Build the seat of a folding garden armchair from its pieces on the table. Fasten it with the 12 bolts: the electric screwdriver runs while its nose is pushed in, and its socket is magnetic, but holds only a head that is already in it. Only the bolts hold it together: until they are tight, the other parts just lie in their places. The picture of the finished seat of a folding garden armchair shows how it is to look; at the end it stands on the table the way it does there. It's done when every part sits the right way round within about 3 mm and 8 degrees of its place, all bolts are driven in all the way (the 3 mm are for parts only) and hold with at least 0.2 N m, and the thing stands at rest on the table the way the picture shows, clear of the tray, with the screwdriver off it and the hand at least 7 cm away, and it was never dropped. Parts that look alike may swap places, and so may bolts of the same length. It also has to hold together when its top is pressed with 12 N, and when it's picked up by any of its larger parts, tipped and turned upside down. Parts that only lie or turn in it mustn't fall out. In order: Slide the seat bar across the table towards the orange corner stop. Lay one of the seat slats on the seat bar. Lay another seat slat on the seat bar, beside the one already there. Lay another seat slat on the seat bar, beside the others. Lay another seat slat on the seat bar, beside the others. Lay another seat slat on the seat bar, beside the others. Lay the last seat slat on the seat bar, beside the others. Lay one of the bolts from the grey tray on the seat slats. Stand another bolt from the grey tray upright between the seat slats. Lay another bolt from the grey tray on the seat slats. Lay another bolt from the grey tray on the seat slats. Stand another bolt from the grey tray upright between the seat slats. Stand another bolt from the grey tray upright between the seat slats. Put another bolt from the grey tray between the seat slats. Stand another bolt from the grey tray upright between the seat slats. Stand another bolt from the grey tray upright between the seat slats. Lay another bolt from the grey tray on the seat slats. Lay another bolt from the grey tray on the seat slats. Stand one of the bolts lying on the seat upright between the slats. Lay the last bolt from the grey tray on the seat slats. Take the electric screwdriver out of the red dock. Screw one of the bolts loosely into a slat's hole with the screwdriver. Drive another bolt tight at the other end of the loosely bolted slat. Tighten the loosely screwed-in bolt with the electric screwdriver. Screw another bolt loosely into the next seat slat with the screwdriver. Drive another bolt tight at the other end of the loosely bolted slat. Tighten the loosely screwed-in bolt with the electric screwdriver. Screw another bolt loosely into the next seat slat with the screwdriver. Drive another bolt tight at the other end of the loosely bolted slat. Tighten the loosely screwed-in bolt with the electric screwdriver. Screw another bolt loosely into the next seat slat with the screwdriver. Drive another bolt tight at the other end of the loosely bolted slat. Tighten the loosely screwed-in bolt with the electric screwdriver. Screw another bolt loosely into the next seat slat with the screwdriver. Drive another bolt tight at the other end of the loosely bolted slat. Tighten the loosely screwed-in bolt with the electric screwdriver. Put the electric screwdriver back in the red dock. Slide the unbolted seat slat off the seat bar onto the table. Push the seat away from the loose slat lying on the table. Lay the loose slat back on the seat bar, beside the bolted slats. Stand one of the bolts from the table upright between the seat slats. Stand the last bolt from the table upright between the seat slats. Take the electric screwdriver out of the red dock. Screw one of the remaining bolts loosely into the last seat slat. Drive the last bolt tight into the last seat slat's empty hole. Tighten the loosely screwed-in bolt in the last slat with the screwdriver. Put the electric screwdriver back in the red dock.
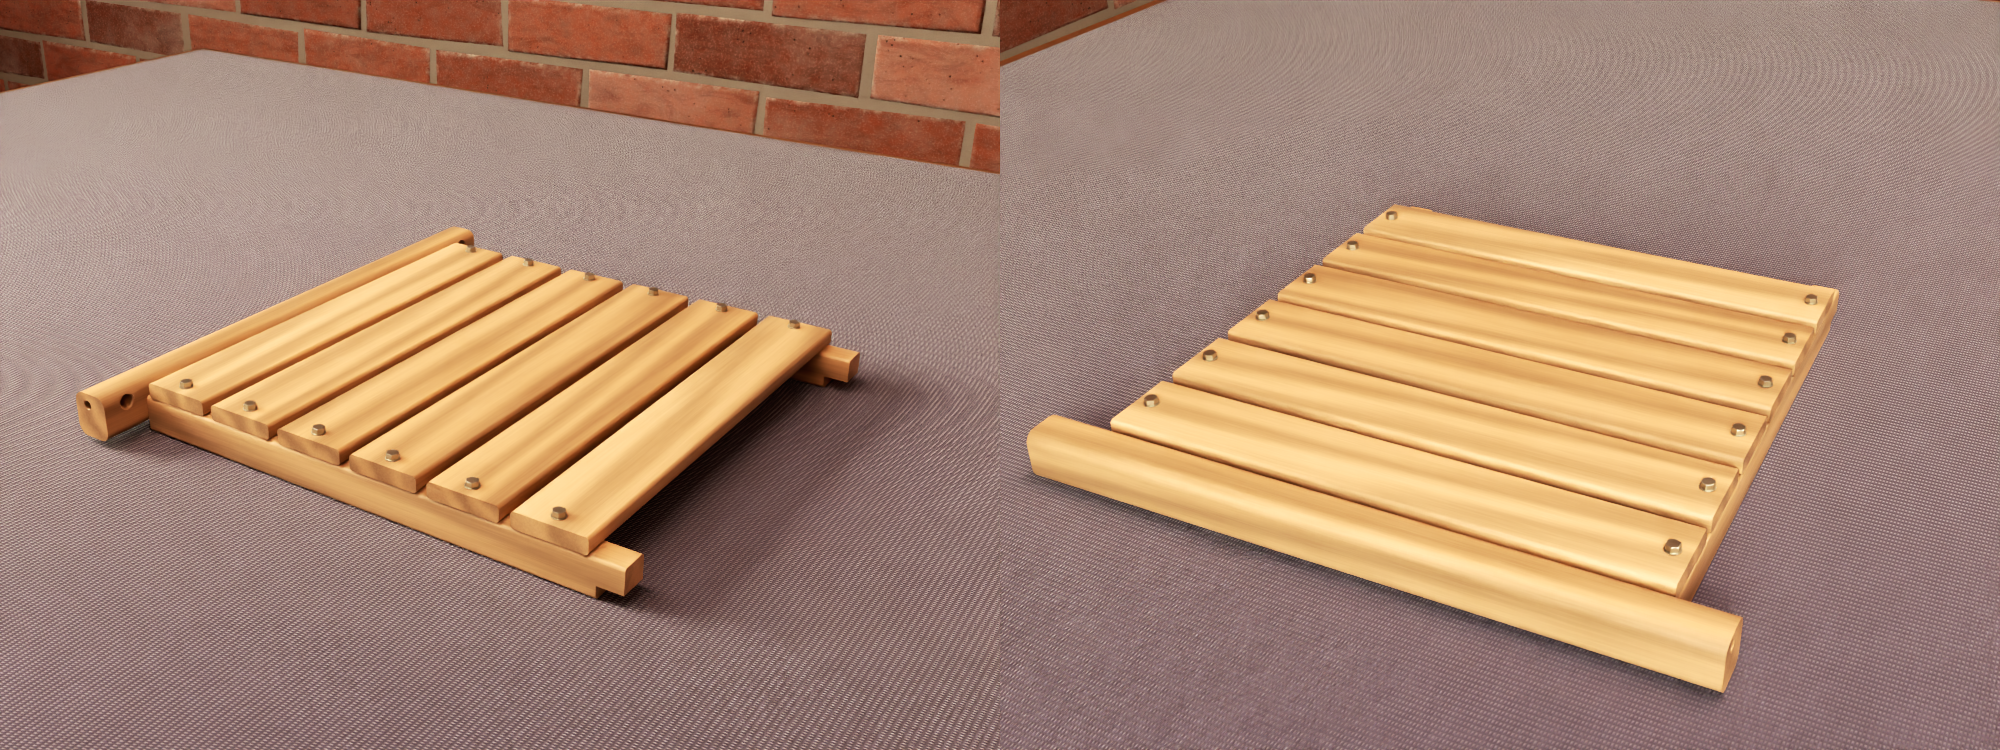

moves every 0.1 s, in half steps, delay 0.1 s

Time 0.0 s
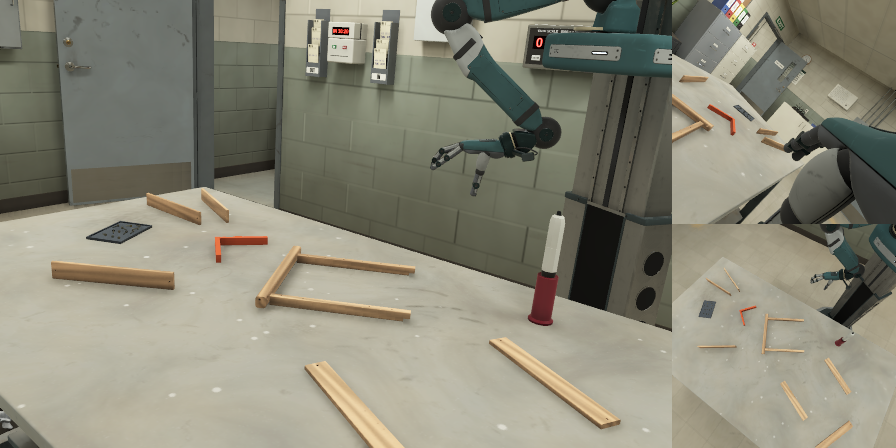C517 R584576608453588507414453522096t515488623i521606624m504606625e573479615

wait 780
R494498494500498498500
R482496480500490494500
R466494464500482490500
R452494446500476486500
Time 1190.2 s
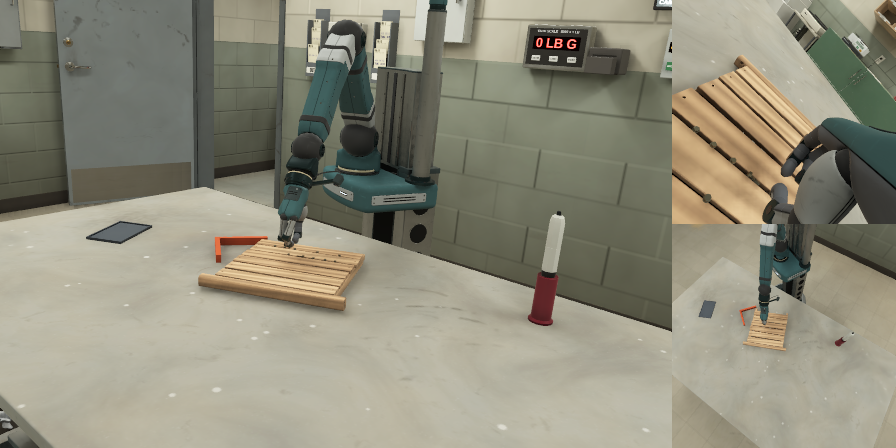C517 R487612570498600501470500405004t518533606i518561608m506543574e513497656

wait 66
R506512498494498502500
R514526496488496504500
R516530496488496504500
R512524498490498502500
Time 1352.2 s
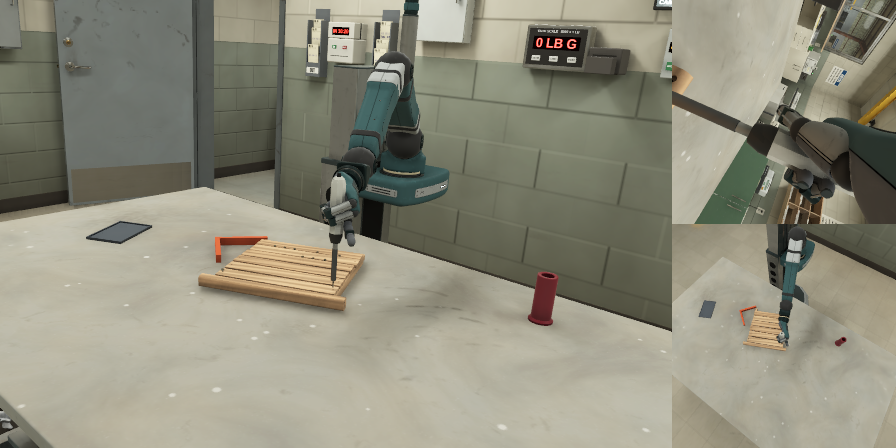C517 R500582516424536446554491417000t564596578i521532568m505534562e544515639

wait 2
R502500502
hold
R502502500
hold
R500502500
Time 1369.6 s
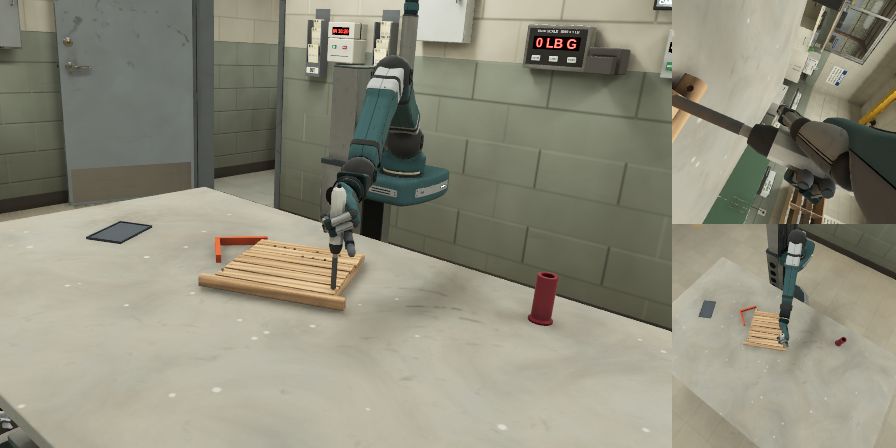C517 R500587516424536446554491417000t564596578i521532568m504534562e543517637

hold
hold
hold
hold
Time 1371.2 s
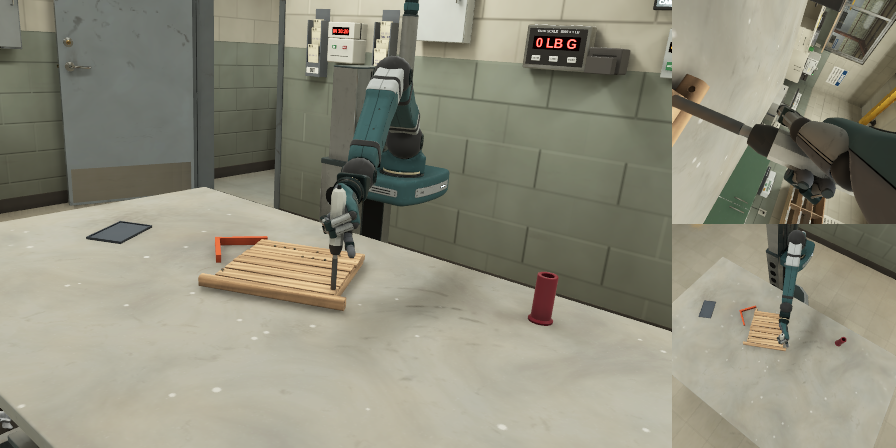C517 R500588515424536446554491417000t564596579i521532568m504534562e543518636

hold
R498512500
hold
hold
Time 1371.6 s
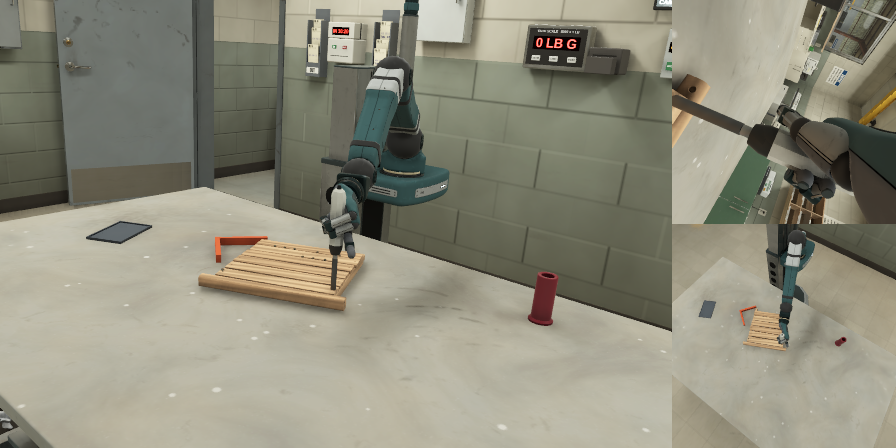C517 R500588516424536446554491417000t564596579i521532568m504534562e543518636

R498514502
R498514502
hold
hold
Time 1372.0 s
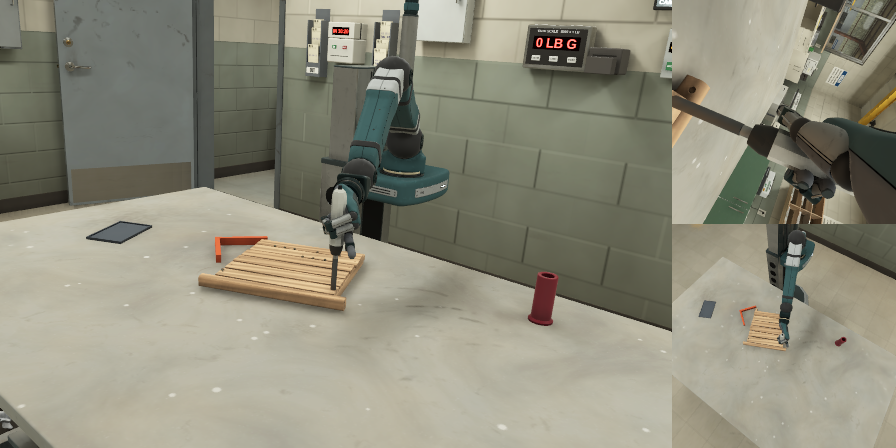C517 R500588516424536446555491417000t564596579i521532568m504534562e543518636

hold
hold
R498512500
hold
hold
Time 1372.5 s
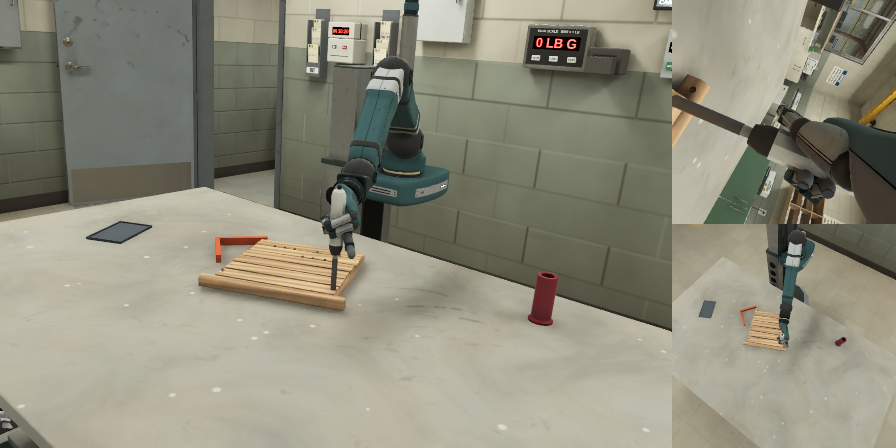C517 R500588515424536446554491417000t564596579i521532568m504534562e543518636

hold
R498514502
hold
hold
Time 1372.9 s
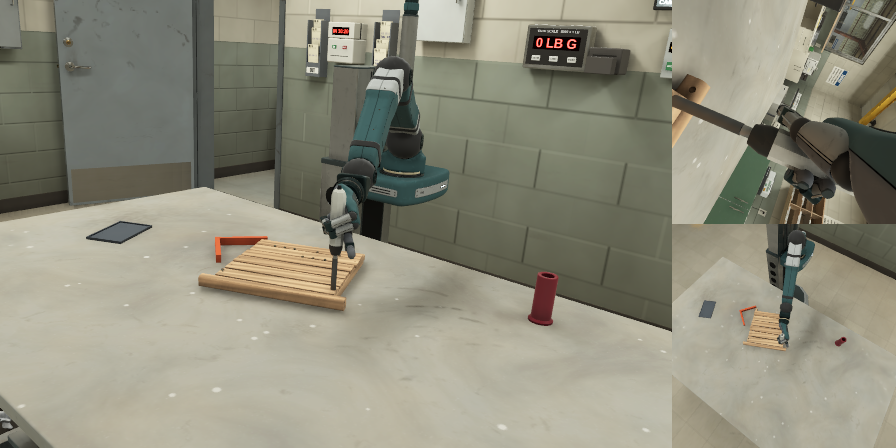C517 R500588516424536446554491417000t564596579i521532568m504534562e543518636

R498512500
hold
hold
hold
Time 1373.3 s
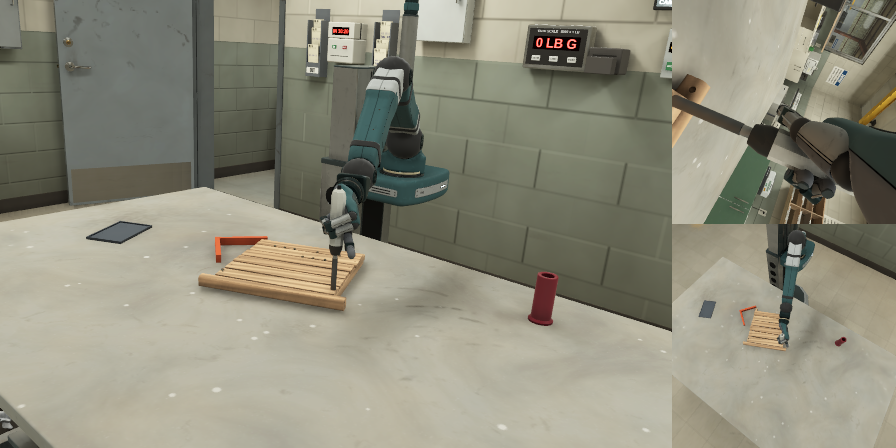C517 R500588515424537446554491417000t564596579i521532568m504534562e543518636

hold
hold
hold
hold
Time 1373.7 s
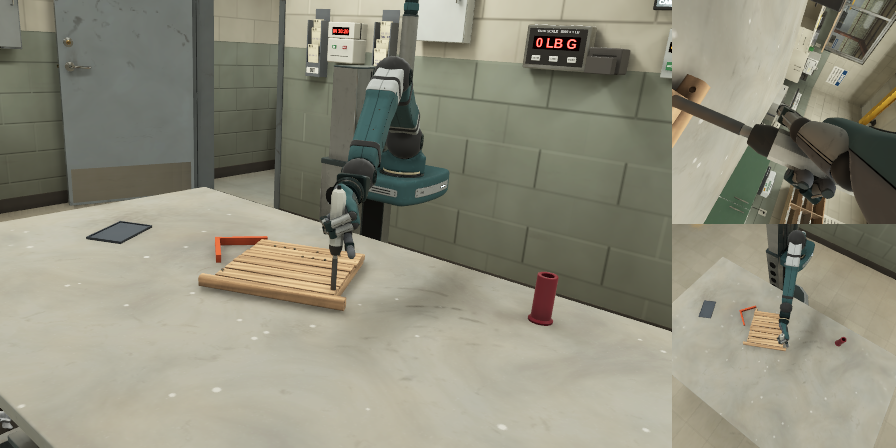C517 R500588515424536446554491417000t564596579i521532568m504534562e543518636

hold
hold
hold
hold
hold
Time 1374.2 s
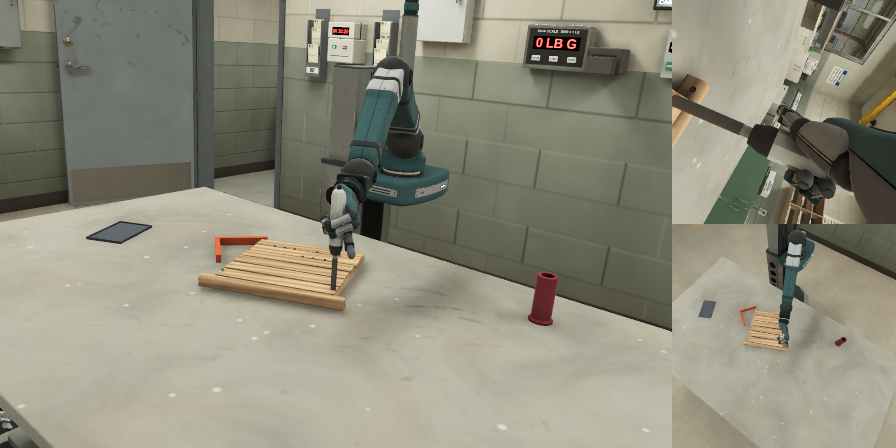C517 R500588515424536446554491417000t564596579i521532568m504534562e543518636

hold
hold
hold
hold
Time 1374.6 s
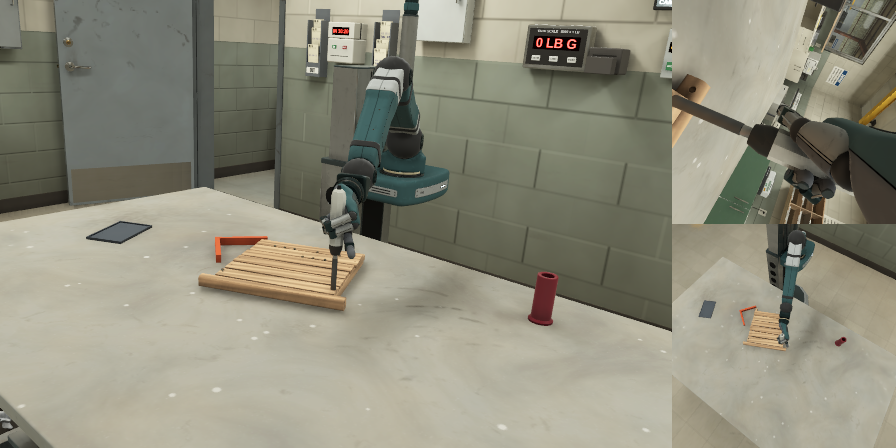C517 R500588515424536446554491417000t564596579i521532568m504534562e543518636

hold
hold
hold
hold
hold
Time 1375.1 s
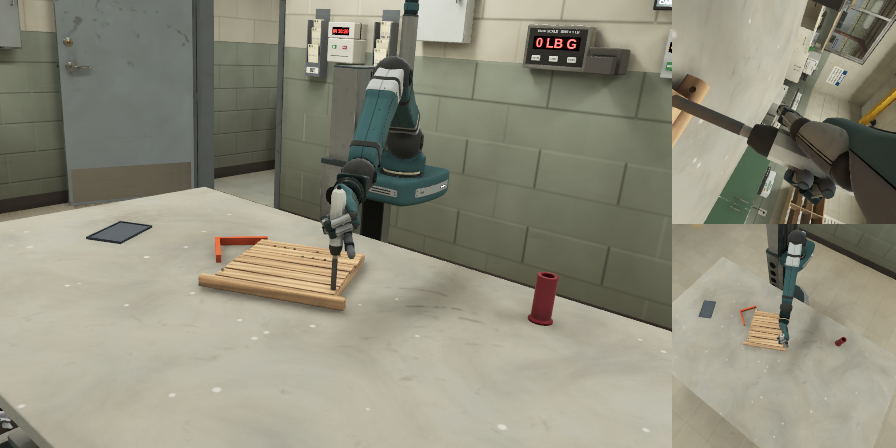C517 R500588515424536446554491417000t564596579i521532568m504534562e543518636

hold
hold
hold
hold
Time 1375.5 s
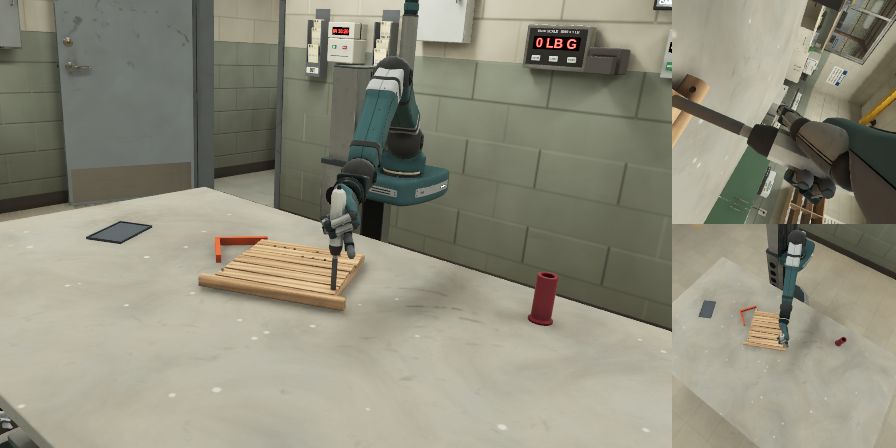C517 R500588515424536446554491417000t564596579i521532568m504534561e543518636

hold
hold
hold
hold
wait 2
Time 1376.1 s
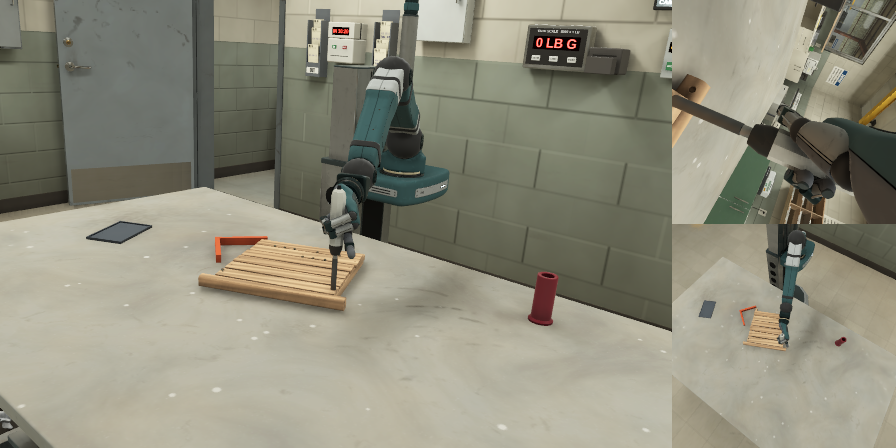C517 R500588515424537446554491417000t564596579i521532568m504534561e543518636

hold
hold
hold
hold
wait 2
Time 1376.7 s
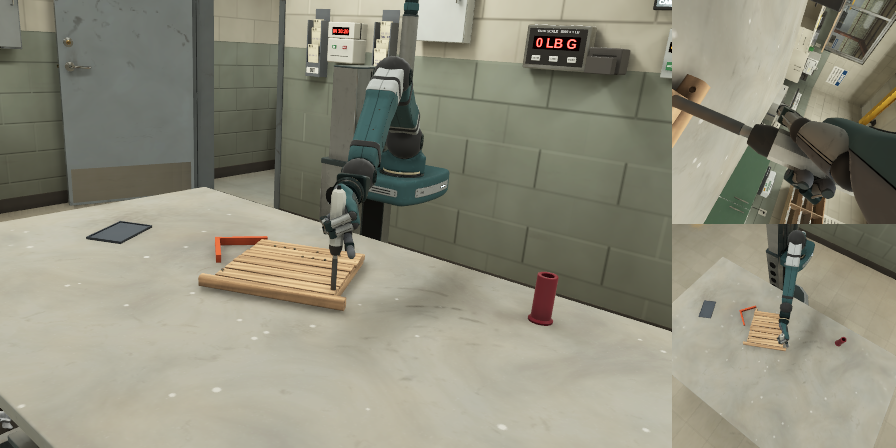C517 R500588515424537446554491417000t564596579i521532568m504534561e543518636

hold
hold
hold
hold
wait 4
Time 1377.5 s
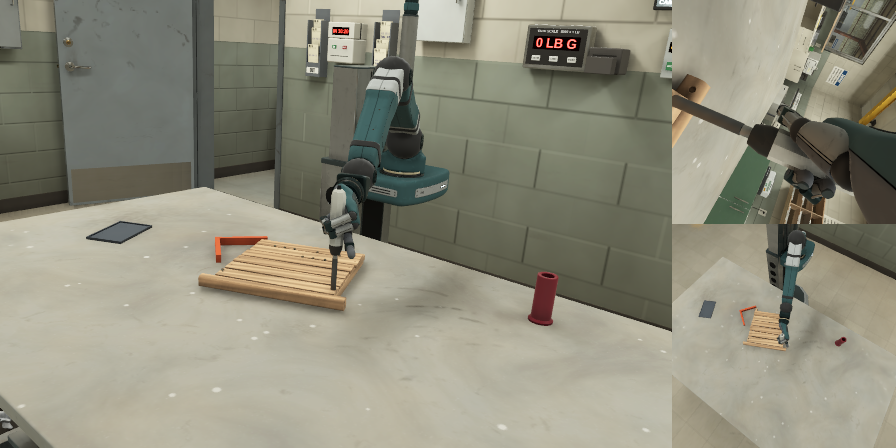C517 R500588515424537446554491417000t564596579i521532568m504534561e543518636

hold
R494510502500502498500
R484506506498506488500
R474504508498510478500
R466510506500512470500
